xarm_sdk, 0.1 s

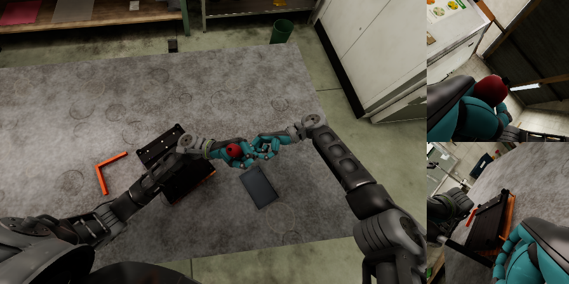R 432 -50 124, -96 16 -23, 23 92 -31, 0, tips 18 41 105, 19 53 107, 7 45 63, -10 43 56. L 337 -31 290, -54 -82 18, -77 40 -50, 0, tips 35 -64 103, 20 -38 68, 5 -37 67, -9 -34 61. Base. Camera 211 22 736, 33 14 -93, 40 -92 0
right.set_servo_cartesian([431.7, -50.0, 124.3, -125.7, -67.3, 114.0])
right.set_gripper_position(0)
right.move_thumb(17.8, 40.6, 105.3)
right.move_index(19.5, 53.5, 107.0)
right.move_middle(6.7, 45.1, 63.0)
right.move_ring(-10.3, 43.3, 56.0)
left.set_servo_cartesian([336.8, -31.0, 289.8, -70.3, -57.9, 129.9])
left.set_gripper_position(0)
left.move_thumb(35.3, -64.4, 102.7)
left.move_index(20.1, -38.1, 67.7)
left.move_middle(5.4, -37.0, 67.4)
left.move_ring(-9.4, -34.2, 61.3)
base.move(0.0, 0.0, 0.0)

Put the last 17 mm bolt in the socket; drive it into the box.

right.set_servo_cartesian([430.8, -50.3, 124.3, -125.8, -67.3, 114.1])
right.move_thumb(18.9, 45.7, 102.4)
right.move_index(20.2, 49.4, 104.8)
right.move_middle(6.7, 45.1, 62.9)
left.set_servo_cartesian([337.0, -31.2, 289.8, -70.5, -57.9, 129.9])
left.move_thumb(34.7, -65.7, 102.1)
left.move_index(21.6, -46.2, 56.7)
left.move_middle(4.6, -44.0, 58.4)
left.move_ring(-9.6, -43.1, 55.2)
base.move(0.1, 0.2, 0.0)
